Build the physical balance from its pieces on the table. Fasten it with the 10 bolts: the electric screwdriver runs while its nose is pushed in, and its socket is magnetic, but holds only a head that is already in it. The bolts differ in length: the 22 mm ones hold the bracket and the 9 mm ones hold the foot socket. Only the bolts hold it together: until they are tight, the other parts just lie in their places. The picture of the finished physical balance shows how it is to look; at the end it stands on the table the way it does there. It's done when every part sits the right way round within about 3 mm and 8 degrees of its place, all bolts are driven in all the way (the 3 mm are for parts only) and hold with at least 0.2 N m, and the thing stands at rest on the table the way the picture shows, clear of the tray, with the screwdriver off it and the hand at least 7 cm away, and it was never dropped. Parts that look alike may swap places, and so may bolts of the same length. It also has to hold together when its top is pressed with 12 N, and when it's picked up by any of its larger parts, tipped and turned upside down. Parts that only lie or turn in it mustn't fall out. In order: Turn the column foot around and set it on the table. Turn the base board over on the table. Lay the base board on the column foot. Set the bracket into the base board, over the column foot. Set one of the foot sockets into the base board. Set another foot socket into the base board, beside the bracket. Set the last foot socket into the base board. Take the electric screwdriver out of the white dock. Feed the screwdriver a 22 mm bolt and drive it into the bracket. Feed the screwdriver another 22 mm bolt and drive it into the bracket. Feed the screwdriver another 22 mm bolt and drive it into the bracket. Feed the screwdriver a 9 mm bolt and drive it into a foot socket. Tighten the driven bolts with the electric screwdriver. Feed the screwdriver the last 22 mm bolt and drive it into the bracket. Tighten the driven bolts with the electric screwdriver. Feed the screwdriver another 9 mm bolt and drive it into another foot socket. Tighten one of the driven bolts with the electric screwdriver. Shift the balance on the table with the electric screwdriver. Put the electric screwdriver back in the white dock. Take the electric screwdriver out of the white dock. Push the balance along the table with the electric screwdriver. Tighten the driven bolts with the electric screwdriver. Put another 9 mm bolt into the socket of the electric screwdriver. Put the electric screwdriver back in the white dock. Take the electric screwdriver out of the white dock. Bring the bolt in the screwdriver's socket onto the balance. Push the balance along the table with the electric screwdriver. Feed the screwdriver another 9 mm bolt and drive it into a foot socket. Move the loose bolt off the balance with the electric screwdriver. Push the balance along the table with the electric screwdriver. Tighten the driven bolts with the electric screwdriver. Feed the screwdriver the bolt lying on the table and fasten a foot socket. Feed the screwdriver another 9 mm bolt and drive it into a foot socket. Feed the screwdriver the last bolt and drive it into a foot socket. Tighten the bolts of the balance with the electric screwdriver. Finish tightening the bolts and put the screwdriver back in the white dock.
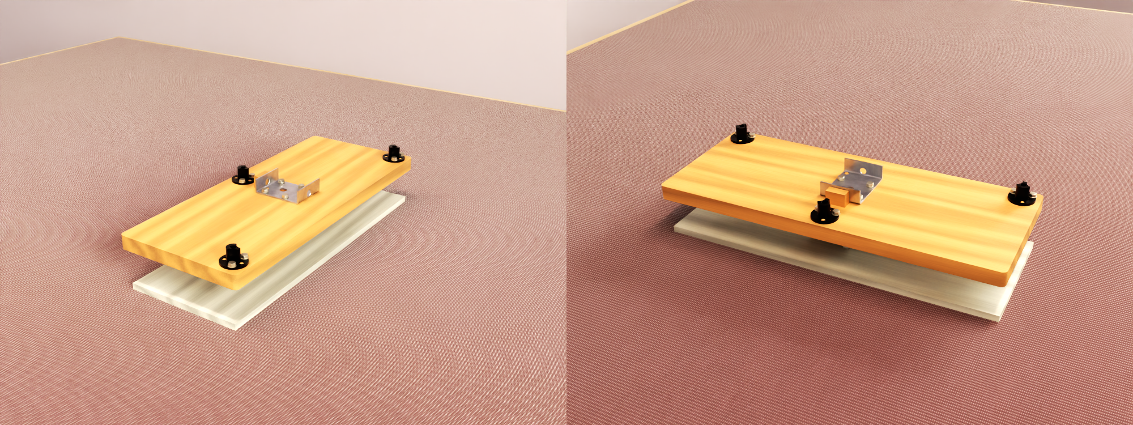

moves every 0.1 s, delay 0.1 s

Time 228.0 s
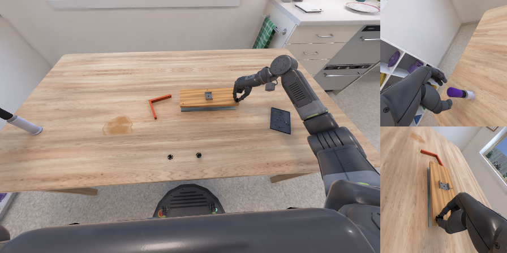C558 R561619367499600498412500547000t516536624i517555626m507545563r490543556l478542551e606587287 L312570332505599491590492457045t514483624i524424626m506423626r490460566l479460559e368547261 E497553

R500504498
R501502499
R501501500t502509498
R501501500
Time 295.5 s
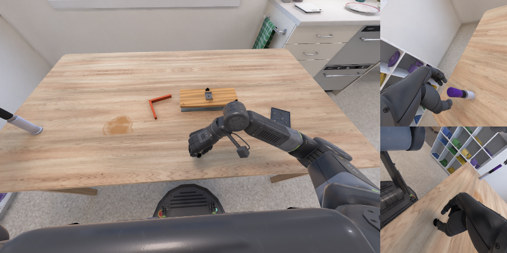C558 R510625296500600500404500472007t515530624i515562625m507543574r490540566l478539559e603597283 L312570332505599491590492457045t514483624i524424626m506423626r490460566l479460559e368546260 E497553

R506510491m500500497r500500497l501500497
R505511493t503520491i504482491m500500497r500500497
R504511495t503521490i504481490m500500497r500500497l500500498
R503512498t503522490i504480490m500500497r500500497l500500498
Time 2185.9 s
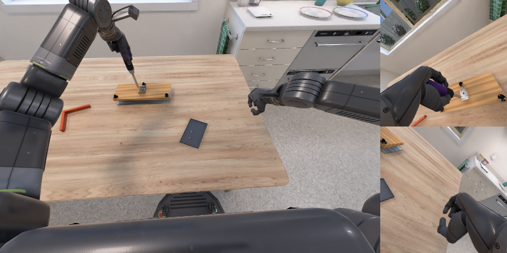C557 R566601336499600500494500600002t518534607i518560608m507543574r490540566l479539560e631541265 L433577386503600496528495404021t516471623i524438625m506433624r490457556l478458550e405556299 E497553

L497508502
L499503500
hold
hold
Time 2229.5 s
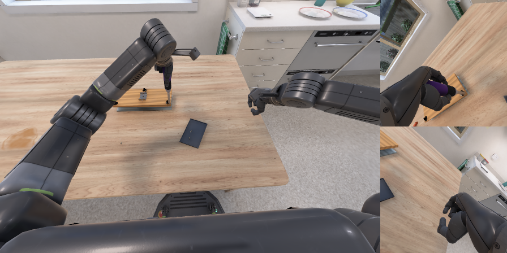C558 R564606335499600500493500600002t518534607i518560608m507543574r490540566l479539560e629546265 L474592363484599496502496400022t517472624i523433625m505436624r490457556l478458551e421575301 E497553

L500502499t499476492m501509496
L500499499t499478492i499515495
L500497499t499479493m501508496
L500498498i498514495
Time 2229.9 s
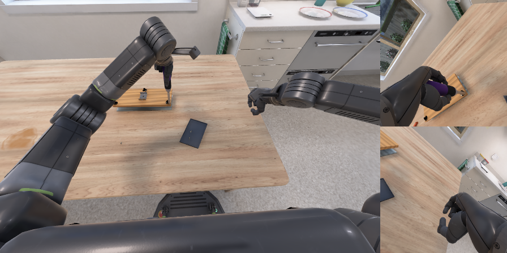C557 R565601337499600500494500600002t518534607i518560608m507543574r490540566l479539560e631541266 L476586365484599495501495400022t516472624i524434625m505436624r490457556l478458551e423570303 E497553

L500499498t498479494i498514496
Lm501508497
Lt499480494i498514496
hold
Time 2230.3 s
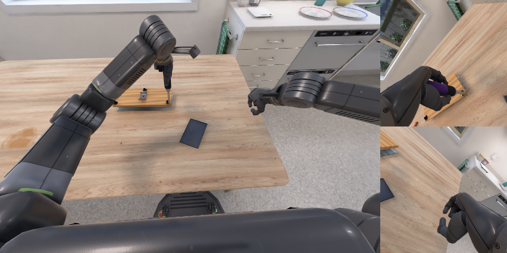C557 R565601336499600500494500600002t518534607i518560608m507543574r490540566l479539560e631541266 L476586364484599495501495400023t515472624i524433625m506435624r490457556l478458551e423570303 E497553

Li498513496
hold
hold
hold
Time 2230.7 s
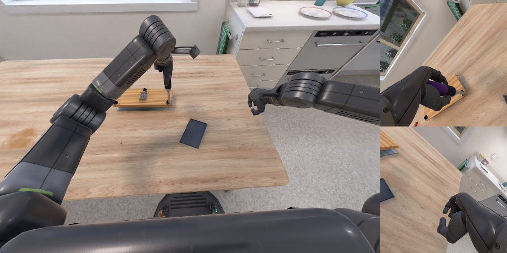C557 R565601336499600500494500600002t518534607i518560608m507543574r490540566l479539560e631541266 L476586364484599495501495400023t515472624i524433625m506435624r490457556l478458551e423570303 E497553

hold
Lm500508497
hold
hold
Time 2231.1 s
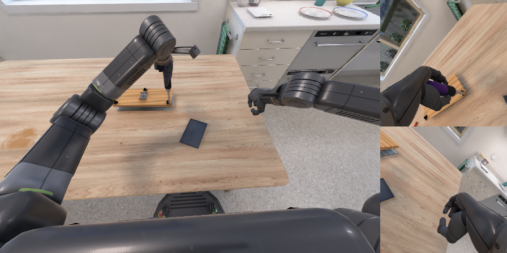C557 R566601336499600500494500600002t518534607i518560608m507543574r490540566l479539560e631541266 L476586364484599495501495400023t515472624i524433625m506435624r490457556l478458551e423570303 E497553

L499501499t500484495i498511497m500506497
L499500499t500494499i499504499m500503499
L498499499t500501500i500499500m500499500
L493497501498500495500t500501500i500499500
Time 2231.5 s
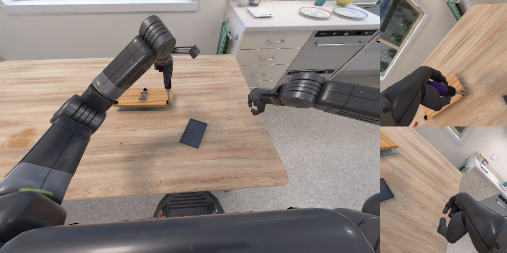C557 R565601336499600500494500600002t518534607i518560608m507543574r490540566l479539560e631541266 L476586364485599495501495400025t515473624i524432625m505434624r490457556l478458551e423570303 E497553

L489496503497500491500t500501500i500498500m500498500
L490496503498499492500t500502500i500498500m500498500
L495497501m500498500
Li500500499
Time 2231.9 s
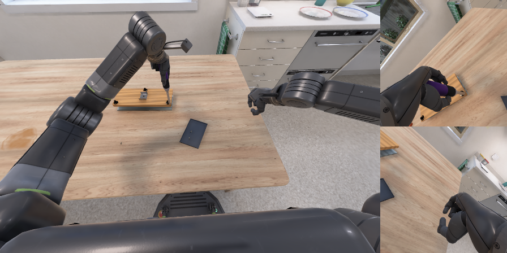C557 R565601336499600500494500600002t518534607i518560608m507543574r490540566l479539560e631541266 L473585365493599492501492400029t515476624i524430625m505432624r490457556l478458551e420571302 E497553

L500499499i500501500
L500500499
L499501499
hold
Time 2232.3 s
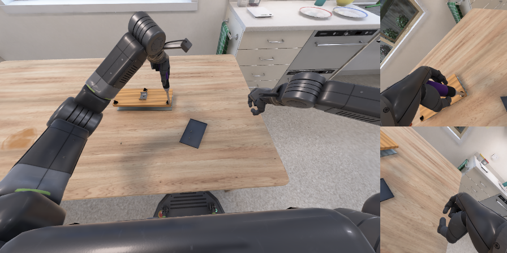C557 R565601336499600500494500600002t518534607i518560608m507543574r490540566l479539560e631541266 L474585366493599492501492400030t515476624i524431625m505431624r490457556l478458551e420571302 E497553

hold
hold
hold
hold
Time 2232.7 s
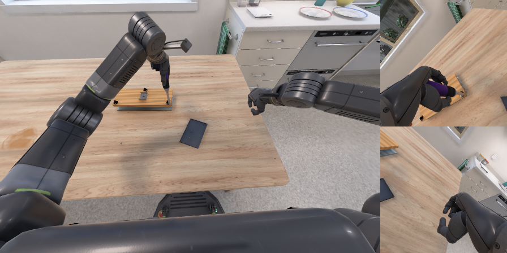C557 R565601336499600500494500600002t518534607i518560608m507543574r490540566l479539560e631541266 L474585366493599492501492400030t515476624i524431625m505431624r490457556l478458551e420571302 E497553

Lt500500499
hold
L499501499
hold
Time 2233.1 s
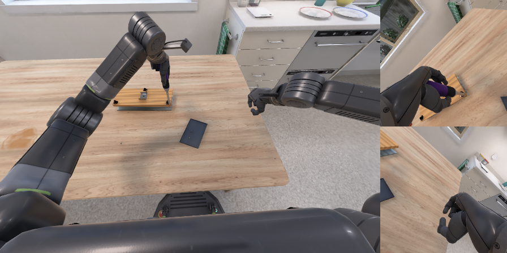C557 R565601336499600500494500600002t518534607i518560608m507543574r490540566l479539560e631541266 L474585366493599492501492400030t515476623i524431625m505431624r490457556l478458551e420571302 E497553

Lt500500501m501499500r500502510l501503509
Lt500495500i499502500m501501500r500502508l501503507
L499501498t501490499i499505499m501504499r500501504l500501503
Lt501483496i499508498m500508498r500500497l500500498
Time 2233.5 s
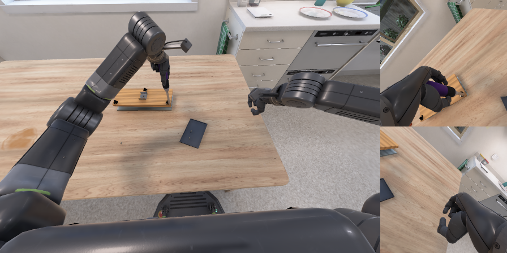C557 R565601336499600500494500600002t518534607i518560608m507543574r490540566l479539560e631541266 L474585366493599492501492400028t515475624i523432625m506431624r490459563l479461557e420571302 E497553

L499500498t502478493i499510497m500510497
L499500498r500500497l501499498
L499501498t502478493i499511497m499510497r500499497l501499498
Ll500499498
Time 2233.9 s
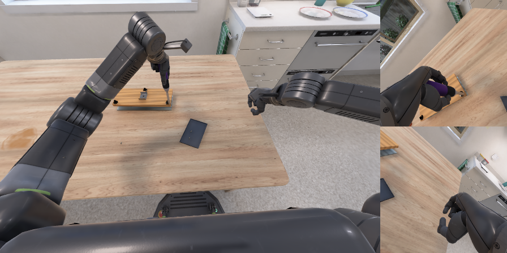C557 R565601336499600500494500600002t518534607i518560608m507543574r490540566l479539560e631541266 L474585365493599492501492400023t515472623i524434624m506433624r490459560l479460554e420571302 E497553

Lr500499497l500500498
Ll500499498
Lr500499498
Lt502478493l500499499
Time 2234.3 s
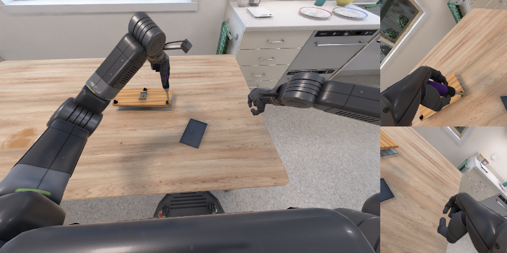C557 R565601336499600500494500600002t518534607i518560608m507543574r490540566l479539560e631541266 L474586365493599493501493400023t515472623i524434624m505434624r490458557l479459552e420571302 E497553

Lr500499499
Le512515498
hold
hold
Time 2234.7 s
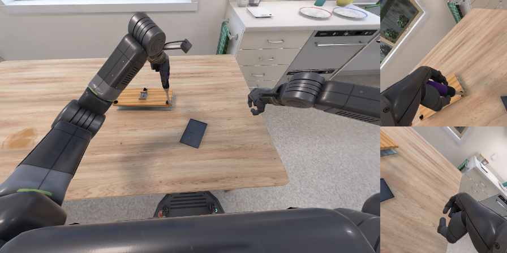C557 R565601336499600500494500600002t518534607i518560608m507543574r490540566l479539560e631541266 L474586365494600492501493400023t515472624i524434624m505434624r490457557l478458551e421573302 E497553

L499500498
L501500495502500501500
L504500491505500503500m501510496
L506500488508501505500
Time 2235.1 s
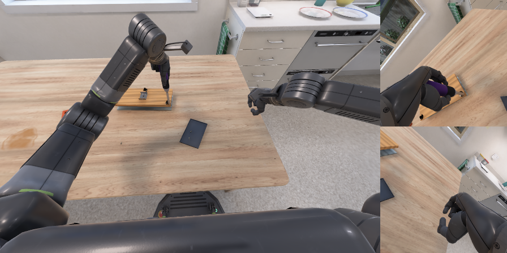C557 R565602336499600500494500600002t518534607i518560608m507543574r490540566l479539560e631541266 L474586364492600495501495400023t515472624i524435624m505434624r490457556l478458551e423575301 E497553

L507501486509500505500
L507501486509500505500
L507501486509500505500
L507502486509500505500
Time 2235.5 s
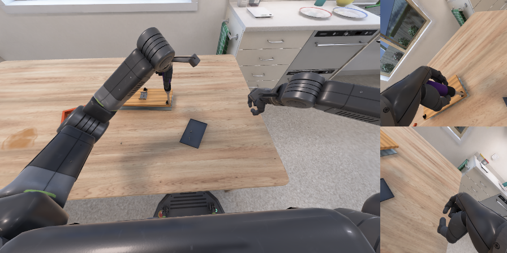C557 R565602336499600500494500600002t518534607i518560608m507543574r490540566l479539560e631541266 L477586360485599507501507400023t515472624i524435624m507434624r490457556l478458551e422578300 E497553

L507502485509500505500
L507503486509500506500
L507503486509500506500
L506503487508500505500
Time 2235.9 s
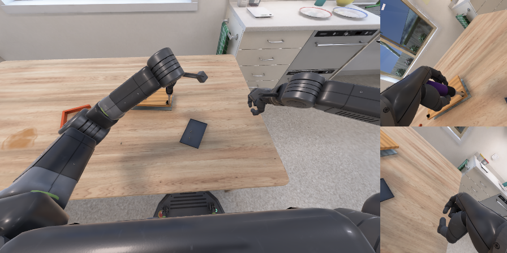C557 R565602336499600500494500600002t518534607i518560608m507543574r490540566l479539560e631541266 L480587354476595521499521402023t515472624i524435624m507434624r490457556l478458551e422580299 E497553

L505501490507500504500
L503497493t503478492
L502492495502500501500
L500486496
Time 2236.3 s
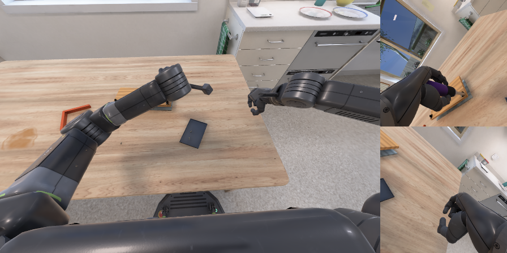C557 R565601336499600500494500600002t518534607i518560608m507543574r490540566l479539560e631541266 L482587352473592527498528404023t516472624i524435624m507434624r490457556l478458551e423581299 E497553

L500483497
L500483497
L500487497
Lt502478493
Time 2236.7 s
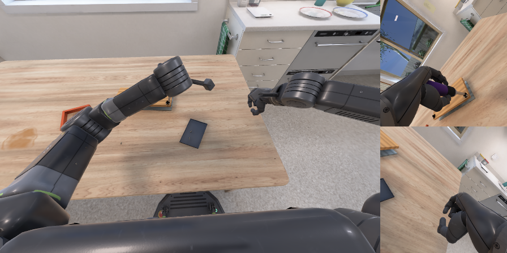C557 R565602336499600500494500600002t518534607i518560608m507543574r490540566l479539560e631541266 L482582351472592527498528404023t516472623i524435624m507434624r490457556l478458551e424579300 E497553

L499496499
hold
hold
hold
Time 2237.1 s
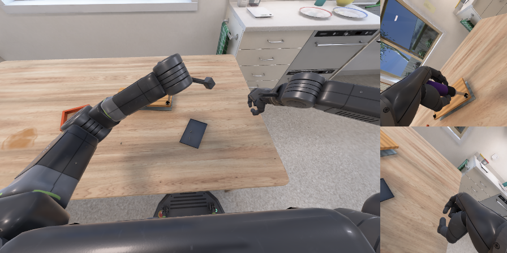C557 R565602336499600500494500600002t518534607i518560608m507543574r490540566l479539560e631541266 L482581351472592527498528404023t516473624i524435624m507434624r490457556l478458551e425578301 E497553

hold
hold
hold
hold
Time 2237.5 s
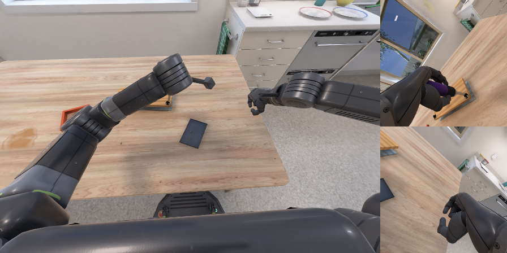C557 R565602336499600500494500600002t518534607i518560608m507543574r490540566l479539560e631541266 L482581351472592527498528404023t516473624i524435624m507434624r490457556l478458551e425578301 E497553

hold
hold
hold
hold
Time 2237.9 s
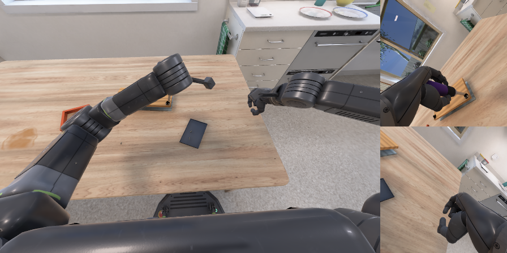C557 R565602336499600500494500600002t518534607i518560608m507543574r490540566l479539560e631541266 L482581351472592527498528404023t516473624i524435624m507434624r490457556l478458551e425578301 E497553

hold
hold
hold
hold
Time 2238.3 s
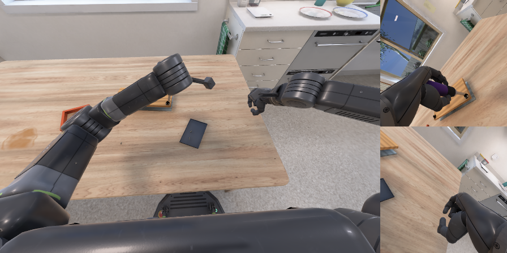C557 R565602336499600500494500600002t518534607i518560608m507543574r490540566l479539560e631541266 L482581351472592527498528404023t516473624i524435624m507434624r490457556l478458551e424578301 E497553

hold
hold
hold
hold
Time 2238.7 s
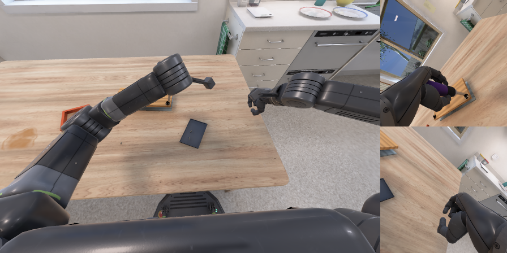C557 R565602336499600500494500600002t518534607i518560608m507543574r490540566l479539560e631541266 L482581351472592527498528404023t516473624i524435624m507434624r490457556l478458551e424578301 E497553

hold
hold
hold
hold
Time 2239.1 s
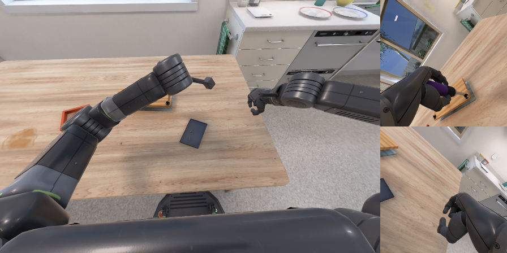C557 R565602336499600500494500600002t518534607i518560608m507543574r490540566l479539560e631541266 L482581351472592527498528404023t516473624i524435624m507434624r490457556l478458551e424578301 E497553

hold
hold
hold
hold
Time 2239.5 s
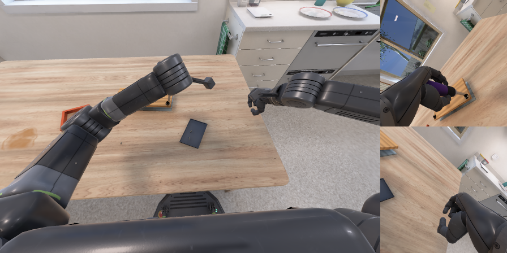C557 R565602336499600500494500600002t518534607i518560608m507543574r490540566l479539560e631541266 L482581351472592527498528404023t516473624i524435624m507434624r490457556l478458551e424578301 E497553

Lm499511496
hold
hold
hold
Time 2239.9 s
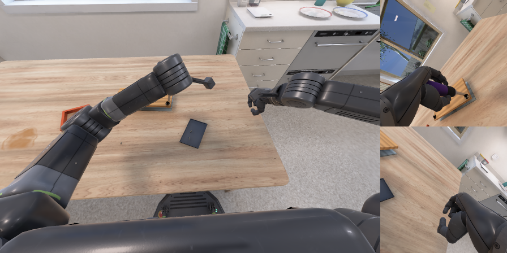C557 R565602336499600500494500600002t518534607i518560608m507543574r490540566l479539560e631541266 L482581351472592527498528404023t516473624i524435624m506434624r490457556l478458551e424578301 E497553

hold
hold
hold
hold
